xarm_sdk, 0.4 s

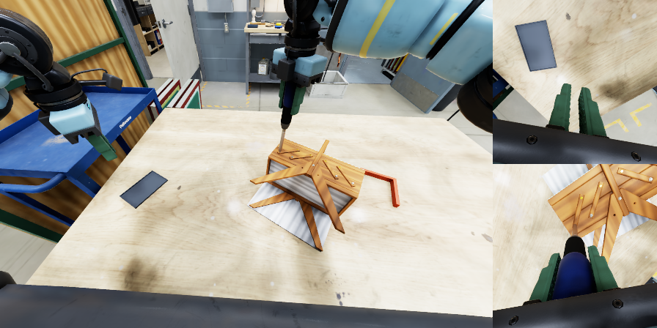R 606 -86 326, 0 -1 -100, -77 -64 1, 34. L 452 337 282, 0 0 -100, -77 -64 0, 12. Base. Head 3 48. Camera 194 4 546, 67 4 -74, 5 -100 0
right.set_servo_cartesian([606.1, -86.0, 325.6, 179.7, -0.4, -50.5])
right.set_gripper_position(263)
left.set_servo_cartesian([451.9, 337.2, 282.3, 179.8, -0.1, -50.2])
left.set_gripper_position(91)
base.move(0.0, 0.0, 0.0)
head.move(3.1, 47.8)

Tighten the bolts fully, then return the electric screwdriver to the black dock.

right.set_servo_cartesian([604.9, -86.2, 323.5, 179.7, -0.4, -50.5])
right.set_gripper_position(188)
left.set_servo_cartesian([451.6, 337.2, 282.4, 179.8, -0.1, -50.2])
